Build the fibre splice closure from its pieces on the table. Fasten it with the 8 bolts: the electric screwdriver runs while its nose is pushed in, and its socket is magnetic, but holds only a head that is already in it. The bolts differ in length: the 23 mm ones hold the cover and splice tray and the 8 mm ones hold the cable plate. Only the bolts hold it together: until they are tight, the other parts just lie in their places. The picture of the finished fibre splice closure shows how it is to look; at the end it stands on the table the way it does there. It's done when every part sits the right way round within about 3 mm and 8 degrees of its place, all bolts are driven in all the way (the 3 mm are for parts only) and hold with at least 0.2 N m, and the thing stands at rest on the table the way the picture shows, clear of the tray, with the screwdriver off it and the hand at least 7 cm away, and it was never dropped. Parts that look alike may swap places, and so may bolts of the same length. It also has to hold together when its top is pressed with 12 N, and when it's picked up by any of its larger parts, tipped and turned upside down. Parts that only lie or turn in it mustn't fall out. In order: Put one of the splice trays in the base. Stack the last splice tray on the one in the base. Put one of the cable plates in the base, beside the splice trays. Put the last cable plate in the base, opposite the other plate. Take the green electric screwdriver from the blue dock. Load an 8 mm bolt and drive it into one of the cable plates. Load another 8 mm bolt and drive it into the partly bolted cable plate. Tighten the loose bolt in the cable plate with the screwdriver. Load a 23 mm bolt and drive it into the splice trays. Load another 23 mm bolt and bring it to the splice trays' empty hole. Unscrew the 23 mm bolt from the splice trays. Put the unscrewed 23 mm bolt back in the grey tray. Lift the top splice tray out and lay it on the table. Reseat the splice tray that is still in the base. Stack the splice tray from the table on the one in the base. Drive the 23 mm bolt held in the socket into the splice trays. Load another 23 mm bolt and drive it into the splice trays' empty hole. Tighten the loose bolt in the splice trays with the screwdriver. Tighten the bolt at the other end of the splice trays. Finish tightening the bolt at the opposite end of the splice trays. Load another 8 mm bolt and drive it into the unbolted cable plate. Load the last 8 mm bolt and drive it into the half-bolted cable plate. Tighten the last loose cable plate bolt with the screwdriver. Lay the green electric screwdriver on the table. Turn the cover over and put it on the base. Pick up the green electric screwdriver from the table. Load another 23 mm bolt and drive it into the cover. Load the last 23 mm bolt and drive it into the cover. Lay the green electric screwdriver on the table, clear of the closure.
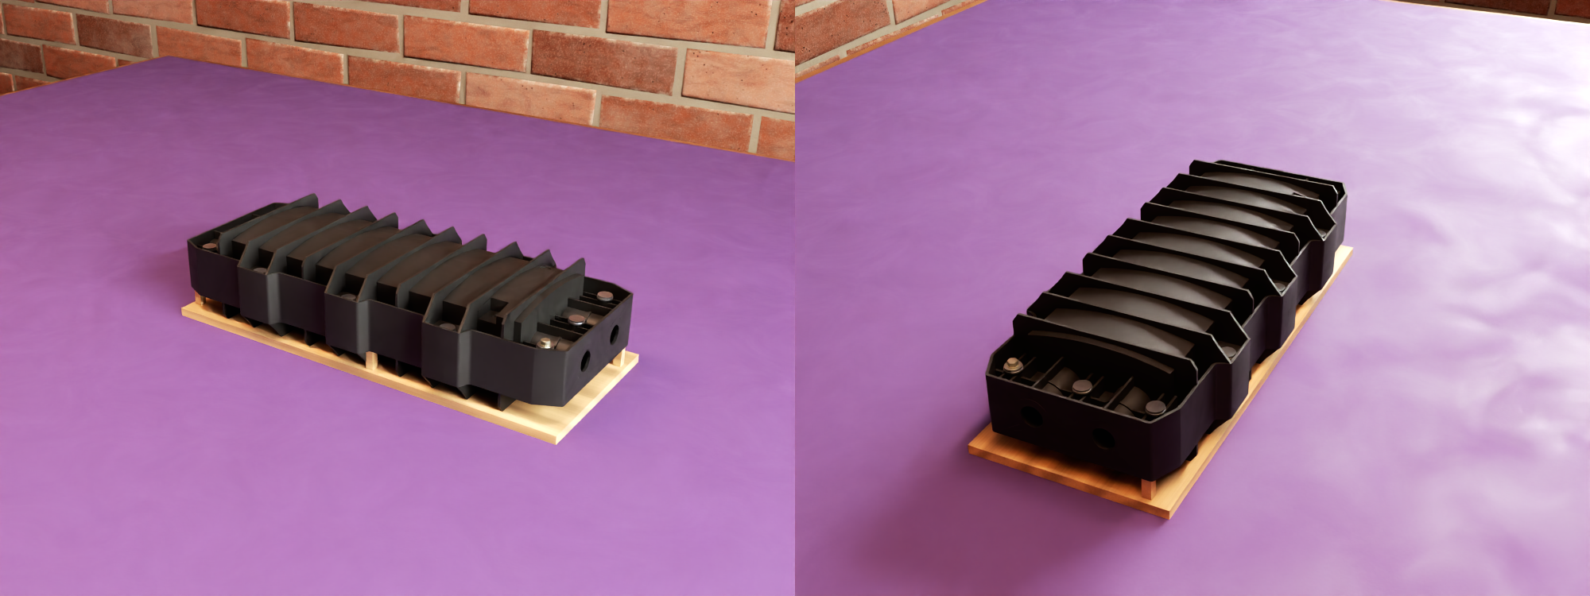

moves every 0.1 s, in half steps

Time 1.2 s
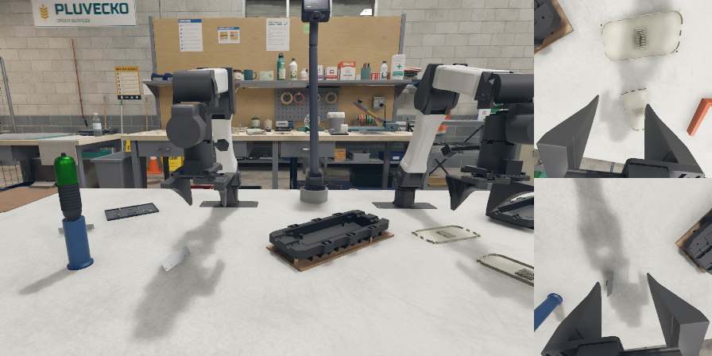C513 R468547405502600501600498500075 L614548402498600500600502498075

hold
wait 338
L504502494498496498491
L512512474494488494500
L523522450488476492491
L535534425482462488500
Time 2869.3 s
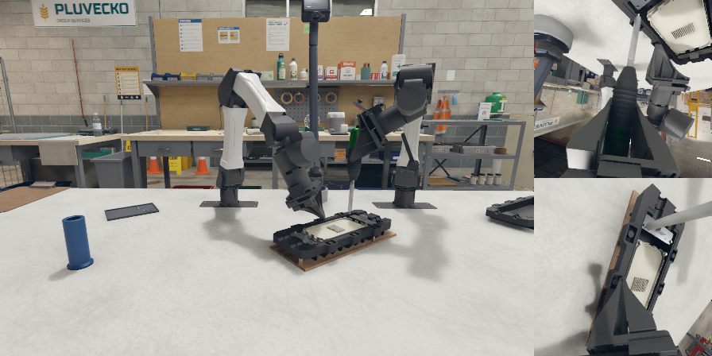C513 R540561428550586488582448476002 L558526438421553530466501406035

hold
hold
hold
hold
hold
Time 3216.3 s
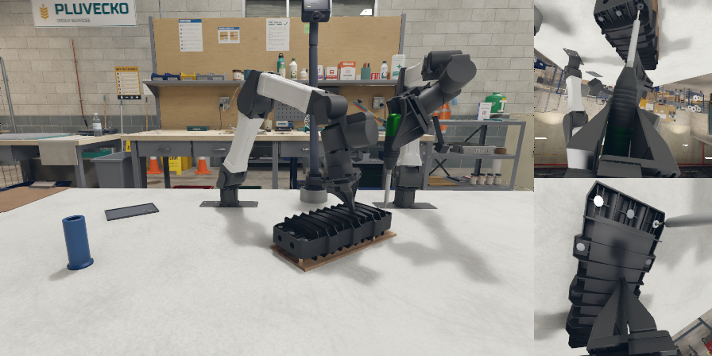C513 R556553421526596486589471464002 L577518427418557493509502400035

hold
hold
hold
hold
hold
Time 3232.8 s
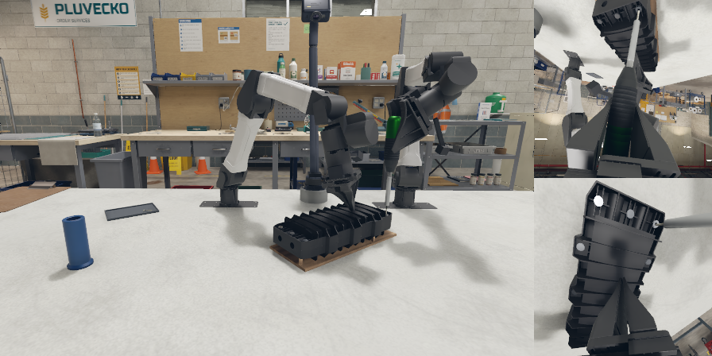C513 R556553421526596485589471464002 L577519426419558495508502400035

hold
hold
hold
hold
hold
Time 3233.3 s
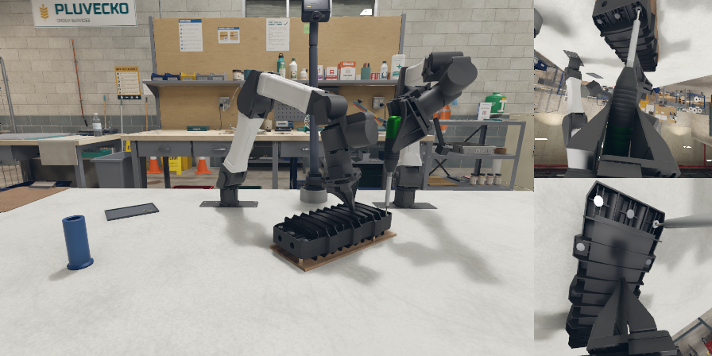C513 R556553421526596485589471464002 L577519426419558495508502400035

hold
hold
hold
hold
hold
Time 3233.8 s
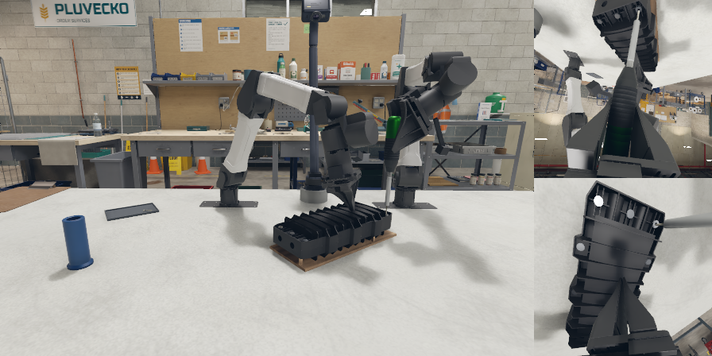C513 R556553421526595485589471464002 L577519426419558495508502400035

hold
hold
hold
hold
hold
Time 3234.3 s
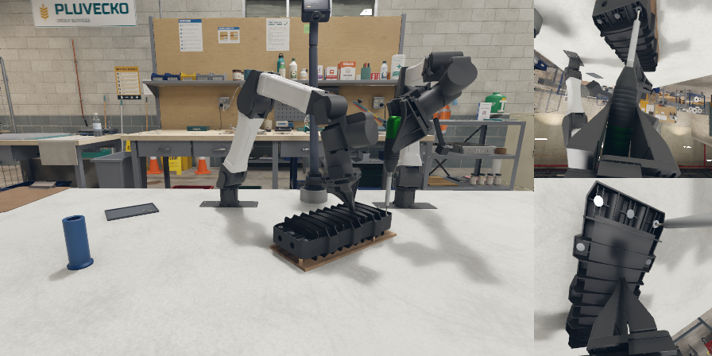C513 R556553421526595485589471464002 L577519426419558495508502400035

hold
hold
hold
hold
hold
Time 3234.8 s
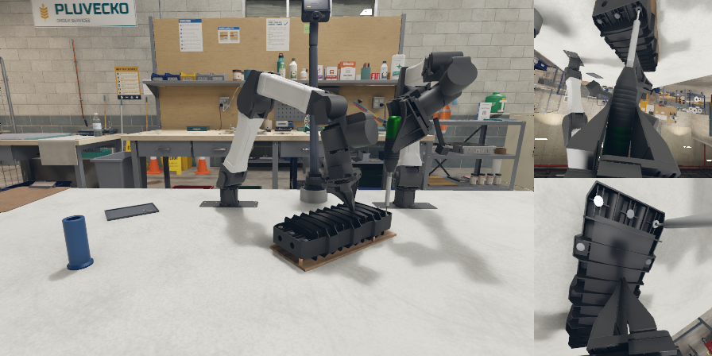C513 R556553421526595485589471464002 L577519426419558495508502400035

hold
hold
hold
hold
hold
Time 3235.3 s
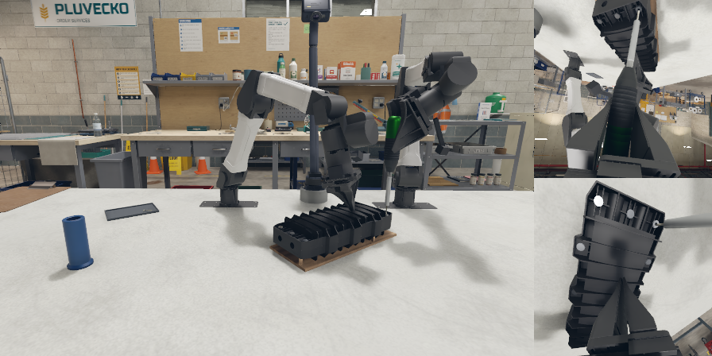C513 R556553421526595485589471464002 L577519426419558495508502400035

hold
hold
hold
hold
hold
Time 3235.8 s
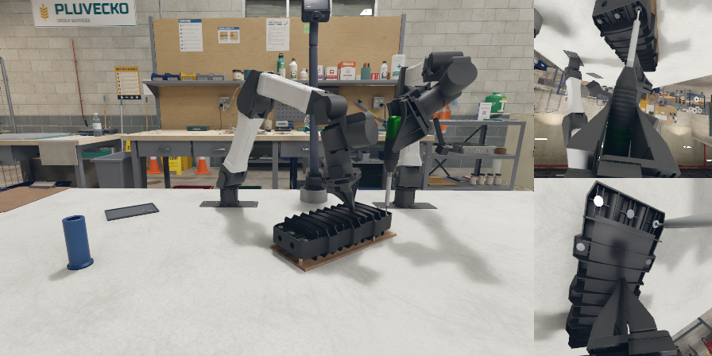C513 R556553421526595485589471464002 L577519426419558495508502400035

hold
hold
hold
hold
hold
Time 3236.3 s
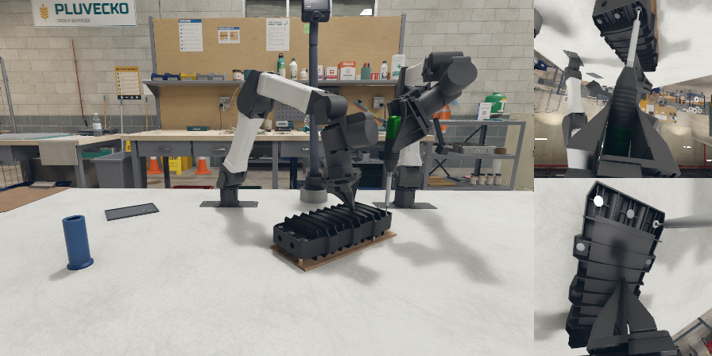C513 R556553421526595485589471464002 L577519426419558495508502400035

hold
hold
L490478492494500508500
L494480492494498504500
L492476494492498506500
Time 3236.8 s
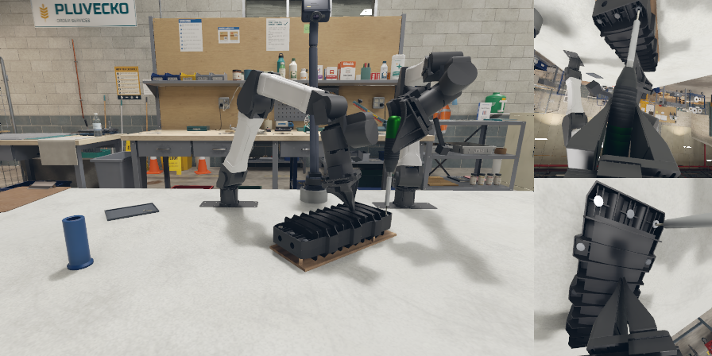C513 R556553421526595485589471464002 L577519426419558495508503400035

L486472496492502510500
L484470496490504512500
hold
hold
hold
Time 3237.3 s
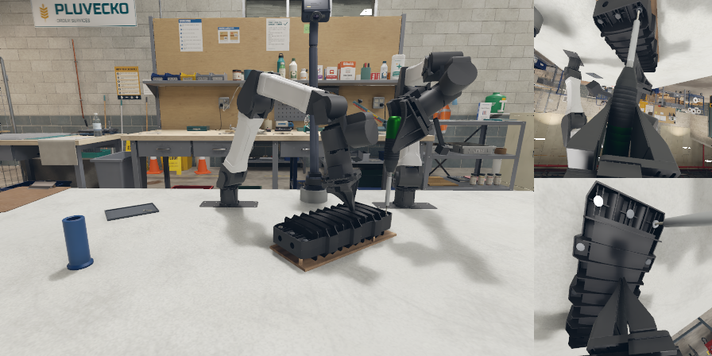C513 R556553421526595485589471464002 L577519426419558495509503400035

hold
hold
hold
hold
hold
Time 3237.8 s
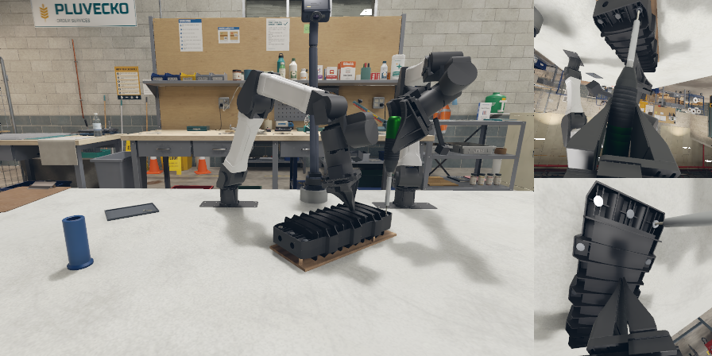C513 R556553421526595485589471464002 L577519426419558495509503400035

hold
hold
hold
hold
hold
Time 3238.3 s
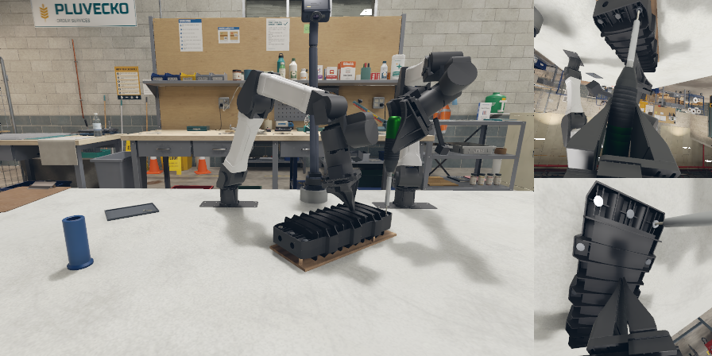C513 R556553421526595485589471464002 L577519426419558495509503400035

hold
hold
hold
hold
hold
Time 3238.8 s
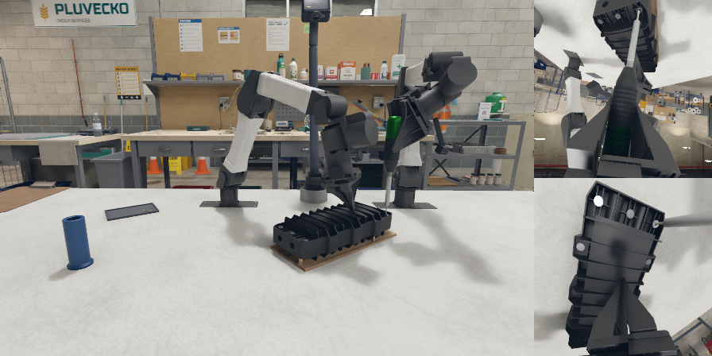C513 R556553421526595485589471464002 L577519426419558495509503400035

hold
hold
hold
hold
hold
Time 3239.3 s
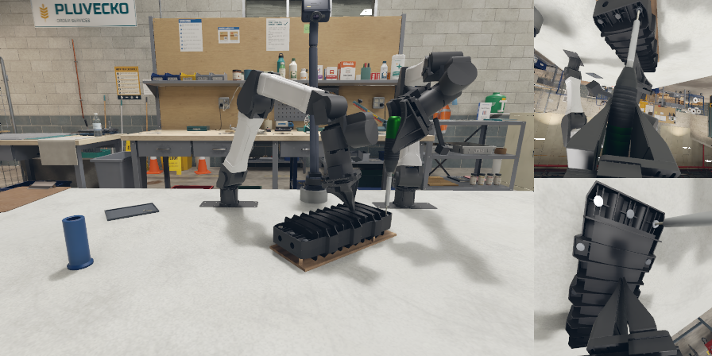C513 R556553421526595485589470464002 L577519426419558495509503400035

hold
hold
hold
hold
hold
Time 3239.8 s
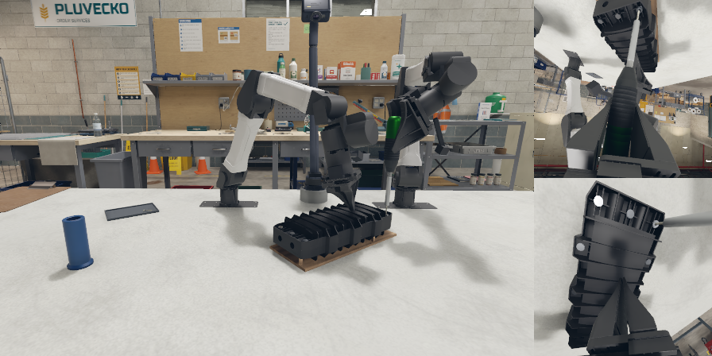C513 R556553421526595485589470464002 L577519426419558495509503400035

hold
hold
hold
hold
hold
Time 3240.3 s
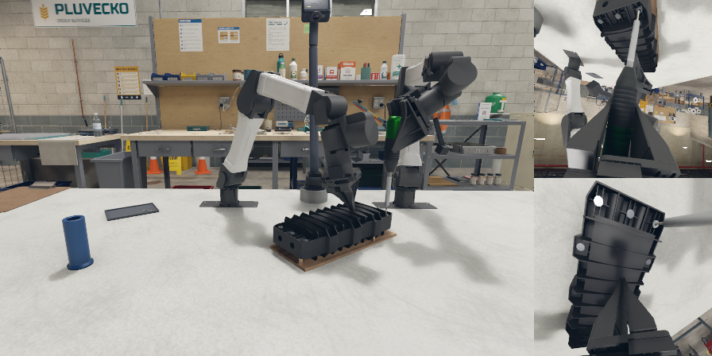C513 R556553421526595485589470464002 L577519426419558495509503400035

hold
hold
hold
hold
hold
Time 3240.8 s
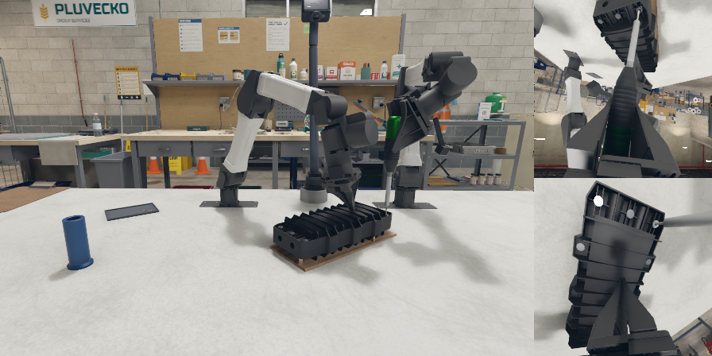C513 R556553421526595485589470464002 L577519426419558495509503400035

hold
hold
hold
hold
hold
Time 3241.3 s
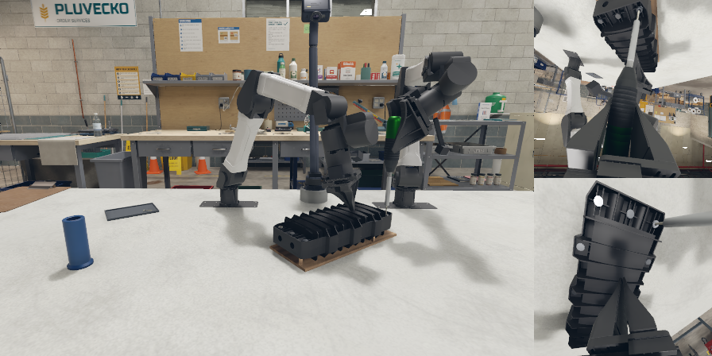C513 R556553421526595485589470464002 L577519426419558495509503400035

hold
hold
hold
hold
hold
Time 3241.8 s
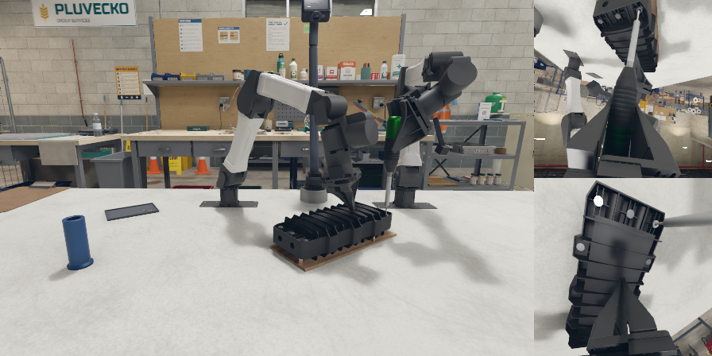C513 R556553421526595485589470464002 L577519426419558495509503400035

hold
hold
hold
hold
hold
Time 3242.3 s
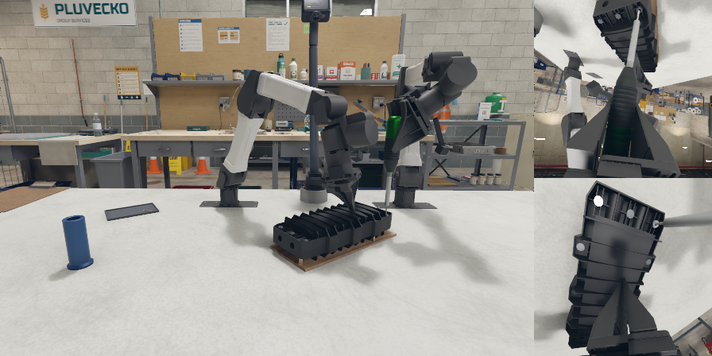C513 R556553421526595485589470464002 L577519426419558495509503400035

hold
hold
hold
hold
hold
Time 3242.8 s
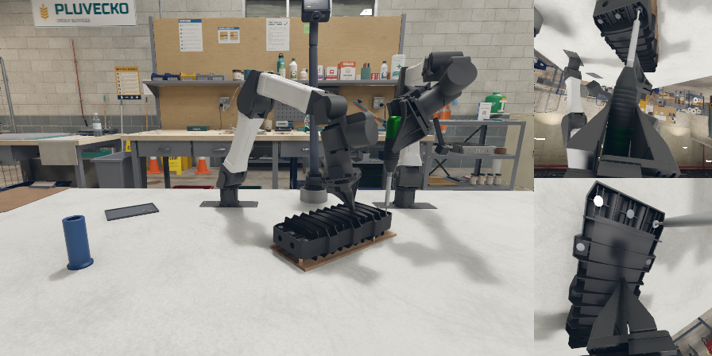C513 R556553421526595485589470464002 L577519426419558495509503400035

hold
hold
hold
hold
hold
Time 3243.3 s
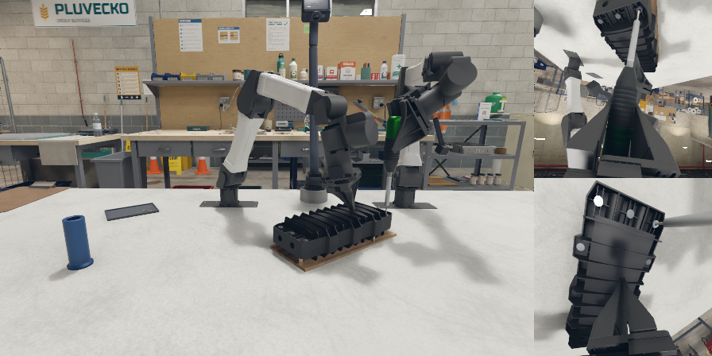C513 R556553421526595485589470464002 L577519426419558495509503400035

hold
hold
hold
hold
hold
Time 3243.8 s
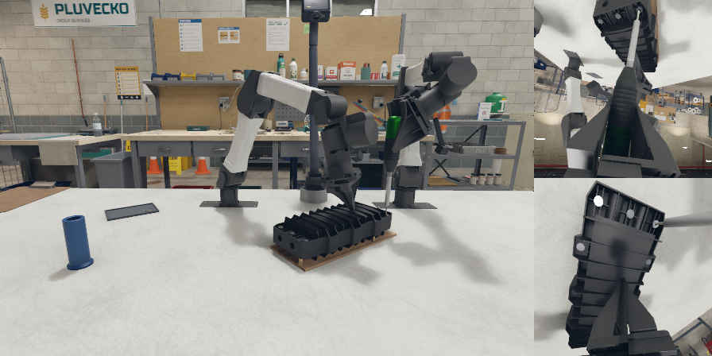C513 R556553421526595485589470464002 L577519426419558495509503400035

hold
hold
hold
hold
hold
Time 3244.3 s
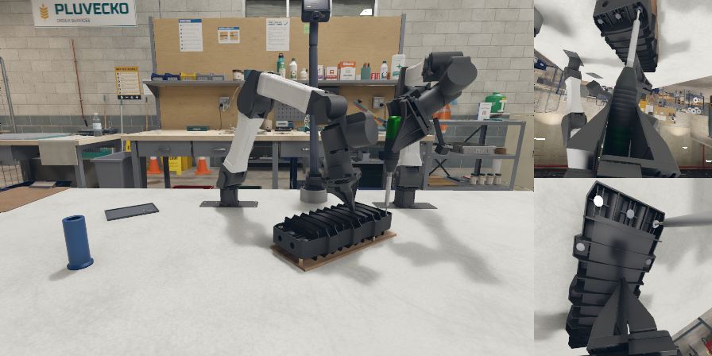C513 R556553421526595485589470464002 L577519426419558495509503400035

hold
hold
hold
hold
hold
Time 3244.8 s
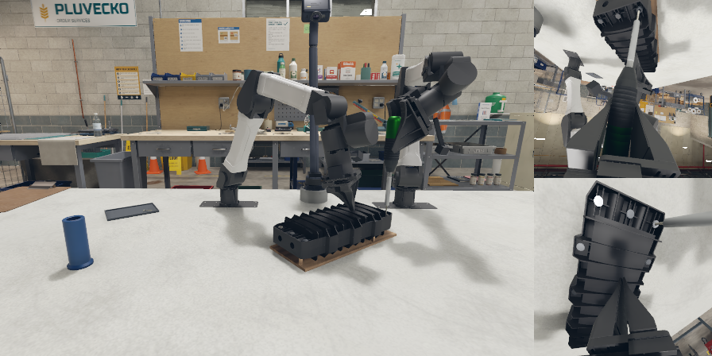C513 R556553421526595485589470464002 L577519426419558495509503400035

hold
hold
hold
hold
hold
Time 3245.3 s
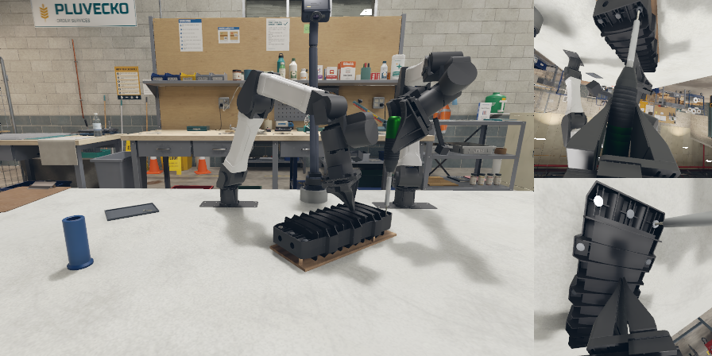C513 R556553421526595485589470464002 L577519426419558495509503400035

hold
hold
hold
hold
hold
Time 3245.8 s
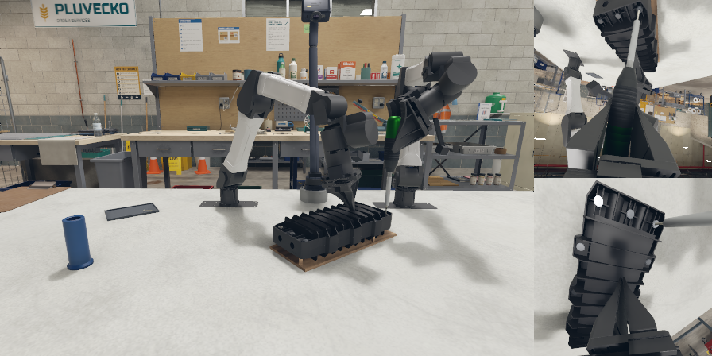C513 R556553421526595485589470464002 L577519426419558495509503400035

hold
hold
hold
hold
hold
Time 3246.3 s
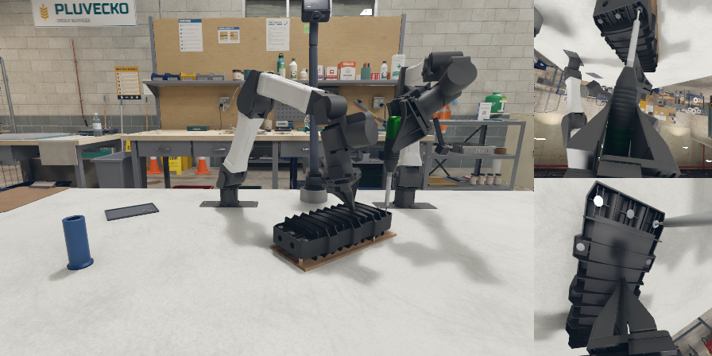C513 R556553421526595485589470464002 L577519426419558495509503400035

hold
hold
hold
hold
hold
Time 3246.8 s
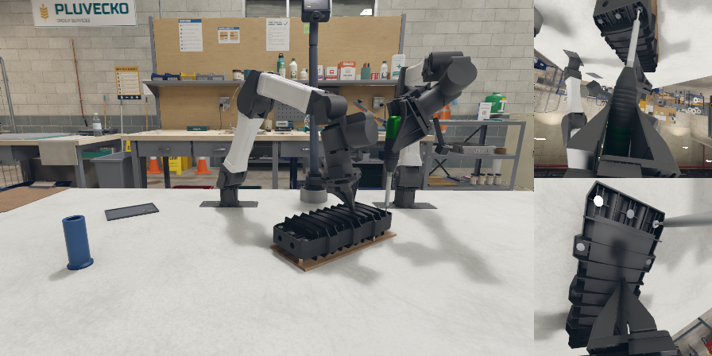C513 R556553421526595485589470464002 L577519426419558495509503400035

hold
L486478492492504510500
L490490488494502506500
L492496484496502504500
L492500484498502504500
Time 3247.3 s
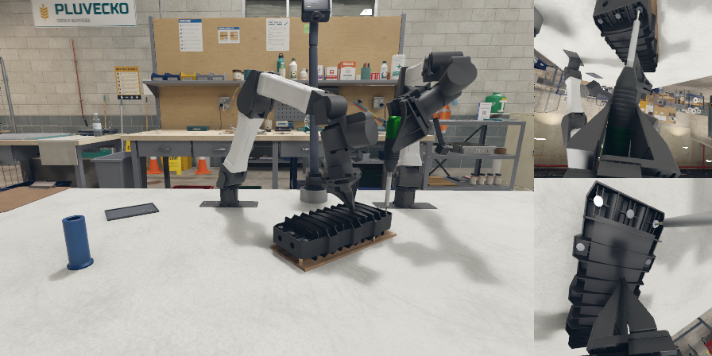C513 R556553421526595485589470464002 L577519426419558495509503400035

L492502484
L492502484500502504500
L490504484
hold
hold
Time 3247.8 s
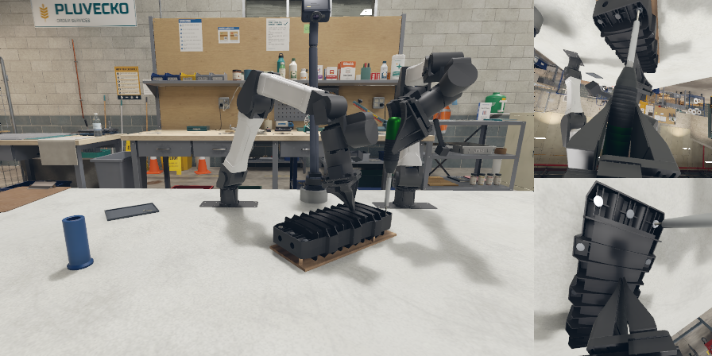C513 R557553421526595485589470464002 L576520426419558495509504400035

hold
hold
hold
hold
hold
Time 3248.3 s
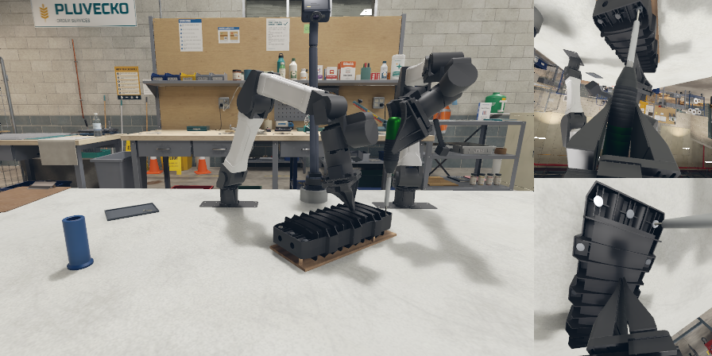C513 R556553421526595485589470464002 L576520426419558496508504400035

hold
hold
hold
hold
hold
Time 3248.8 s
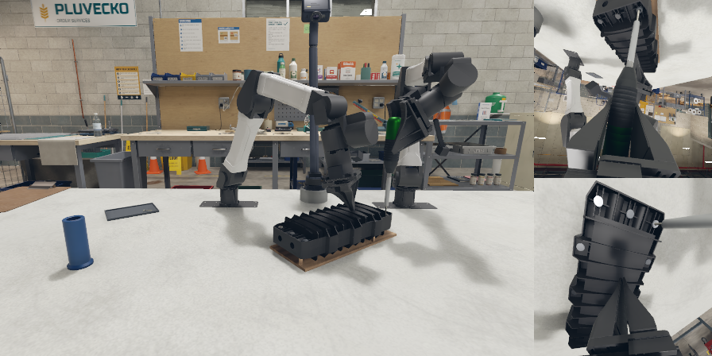C513 R556553421526595485589470464002 L576520426419558496508504400035

hold
hold
hold
hold
hold
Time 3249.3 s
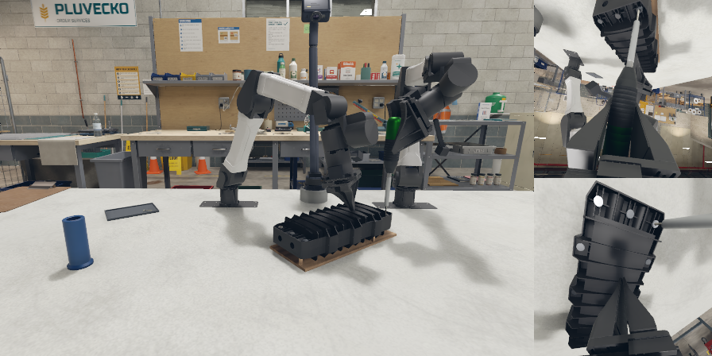C513 R556553421526595485589470464002 L576520426419558496508504400035

hold
hold
hold
hold
hold
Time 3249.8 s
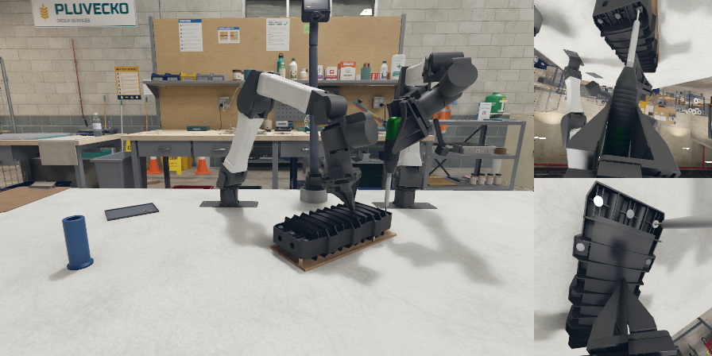C513 R556553421526595485589470464002 L576520426419558496508504400035

hold
hold
hold
hold
hold
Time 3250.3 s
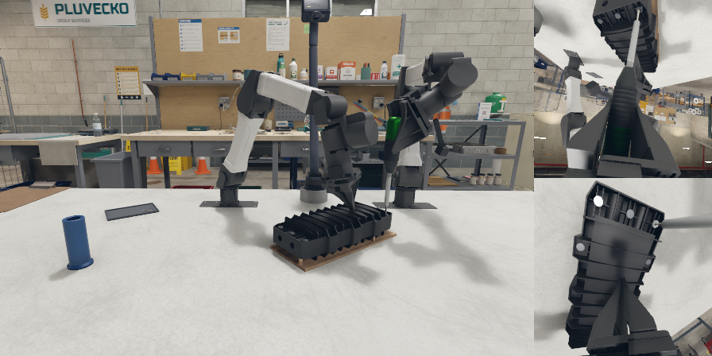C513 R556553421526595485589470464002 L576520426419558496508504400035

hold
hold
hold
hold
hold
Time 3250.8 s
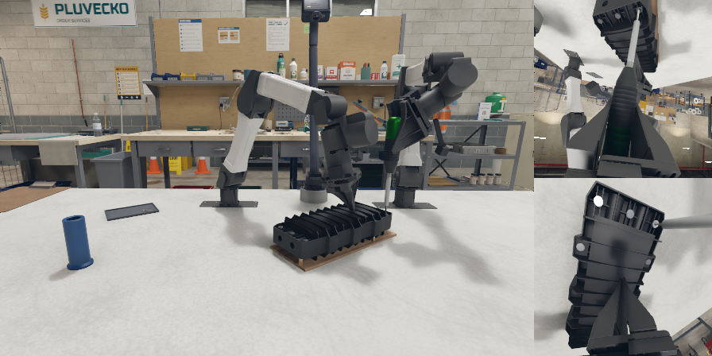C513 R556553421526595485589470464002 L576520426419558496508504400035

hold
hold
hold
hold
hold
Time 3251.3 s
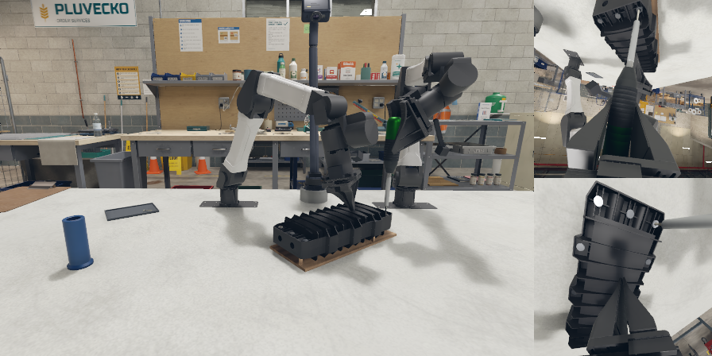C513 R556553421526595485589470464002 L576520426419558496508504400035

hold
hold
hold
hold
hold
